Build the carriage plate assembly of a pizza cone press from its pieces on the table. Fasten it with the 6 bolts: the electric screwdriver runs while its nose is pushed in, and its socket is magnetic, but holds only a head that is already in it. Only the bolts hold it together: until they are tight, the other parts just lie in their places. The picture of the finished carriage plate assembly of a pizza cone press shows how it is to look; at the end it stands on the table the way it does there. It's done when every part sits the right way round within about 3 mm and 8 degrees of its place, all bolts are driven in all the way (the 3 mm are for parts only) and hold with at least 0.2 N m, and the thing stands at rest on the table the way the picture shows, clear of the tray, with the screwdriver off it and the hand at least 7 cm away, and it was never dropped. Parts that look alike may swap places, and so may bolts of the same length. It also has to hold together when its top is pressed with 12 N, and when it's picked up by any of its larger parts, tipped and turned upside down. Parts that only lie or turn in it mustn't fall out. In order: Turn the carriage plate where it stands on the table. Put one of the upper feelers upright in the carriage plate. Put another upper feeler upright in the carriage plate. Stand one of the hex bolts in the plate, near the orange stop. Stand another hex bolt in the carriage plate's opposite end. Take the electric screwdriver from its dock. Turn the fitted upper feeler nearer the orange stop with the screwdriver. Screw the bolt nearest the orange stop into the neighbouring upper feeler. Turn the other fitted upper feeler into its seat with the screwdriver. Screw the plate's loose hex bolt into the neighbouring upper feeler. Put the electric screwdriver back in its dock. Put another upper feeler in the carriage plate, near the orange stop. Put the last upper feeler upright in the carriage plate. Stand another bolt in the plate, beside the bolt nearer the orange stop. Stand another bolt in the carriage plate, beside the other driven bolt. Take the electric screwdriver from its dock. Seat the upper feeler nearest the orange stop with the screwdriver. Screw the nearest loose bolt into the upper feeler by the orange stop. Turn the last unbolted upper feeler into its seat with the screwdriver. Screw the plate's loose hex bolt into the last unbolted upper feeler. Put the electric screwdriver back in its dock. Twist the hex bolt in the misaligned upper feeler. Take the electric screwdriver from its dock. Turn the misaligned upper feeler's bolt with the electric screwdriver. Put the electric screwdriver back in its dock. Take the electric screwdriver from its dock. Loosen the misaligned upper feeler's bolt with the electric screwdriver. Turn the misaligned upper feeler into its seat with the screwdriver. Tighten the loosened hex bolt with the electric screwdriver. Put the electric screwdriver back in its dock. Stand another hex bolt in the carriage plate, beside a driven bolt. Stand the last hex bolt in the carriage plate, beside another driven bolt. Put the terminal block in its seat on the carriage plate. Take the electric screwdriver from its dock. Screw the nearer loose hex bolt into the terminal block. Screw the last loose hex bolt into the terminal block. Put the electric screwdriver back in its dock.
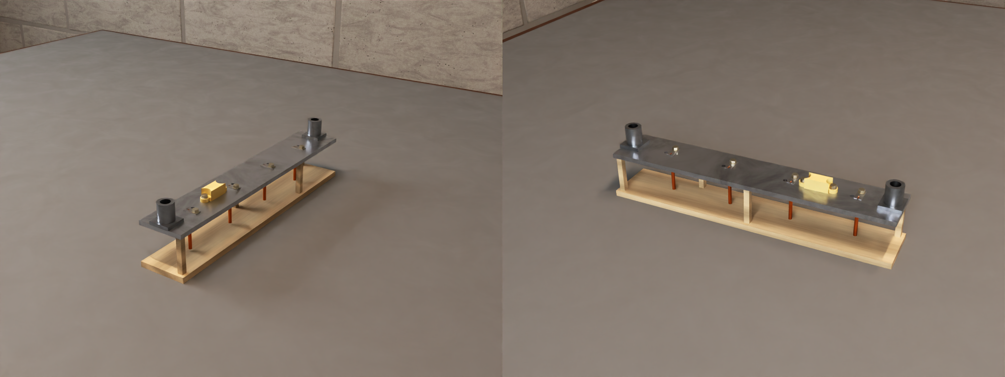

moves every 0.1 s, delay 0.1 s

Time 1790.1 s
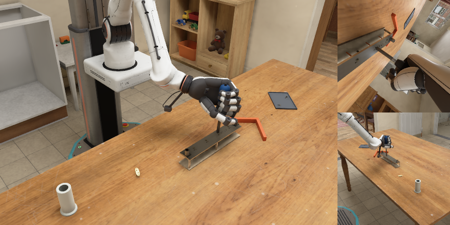C534 R558640450553518417582516556000t550592645i529559591m507555593r486550586l470548582e465541545

R507499507501482501500
R507499508500482501500l499507491
R506498508500482500500r498509492
R505499508501482500500
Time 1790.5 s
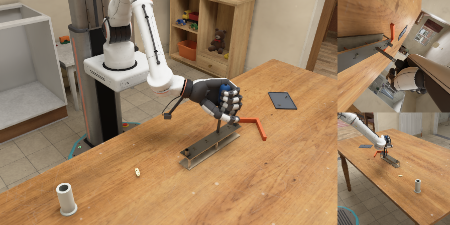C534 R562640454571518432566517573000t550592645i529559591m507555593r486550586l470548582e464547538

R505499508501482500500
R505499509501482501500
R504499509500482501500r499509492
R504499509500482501500m500509491
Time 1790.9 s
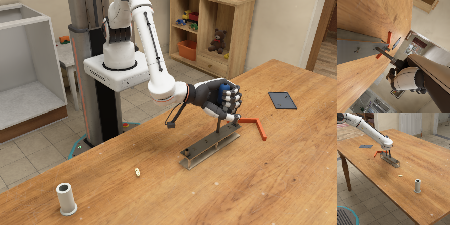C534 R565640459588518456541516590000t550592645i529559590m507555593r486550586l469548582e466554531

R503499510500483501500
R502498510500483500500
R501498510500482500500
R501499511500482501500
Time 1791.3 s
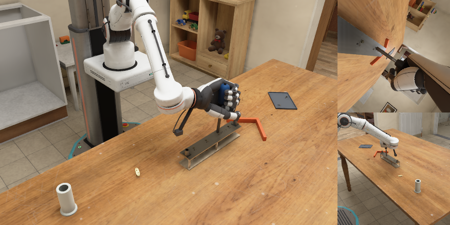C534 R567639465596518481516517597000t550592645i529559590m508555593r486550586l469548582e468563525

R501499511500483501500
R500499510500484501500
R500499506500491501500m500509492
R499499503500497501500
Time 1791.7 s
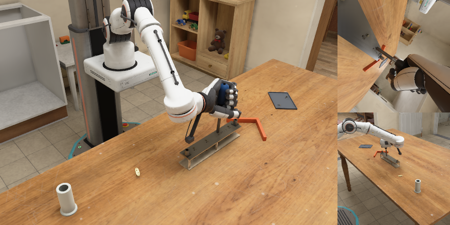C534 R567639470598518503494517598000t550592645i529559590m508555593r486550586l469548582e472575519

R499499501
hold
hold
hold
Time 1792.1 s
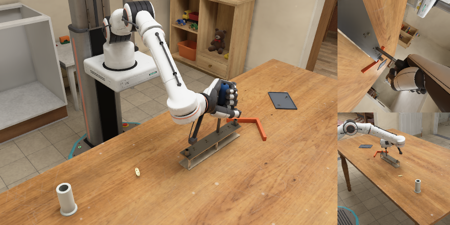C534 R567639471598518509488517598000t550592645i529559590m508555593r486550586l469548582e473577519

Rl499508492
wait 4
Rr499509493
hold
hold
